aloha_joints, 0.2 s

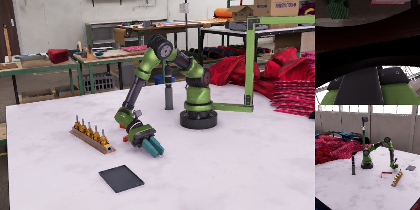R joints 13 54 -28 114 52 108 -20, 381 -49 18, 41 81 -42, -89 46 0, 21. Camera 1451 399 540, -89 -36 -29, -37 93 -4
[0.234, 0.939, -0.495, 1.994, 0.905, 1.877, -0.349, 0.22]

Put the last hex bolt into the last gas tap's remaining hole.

[0.234, 0.939, -0.495, 1.994, 0.906, 1.877, -0.349, 0.00]
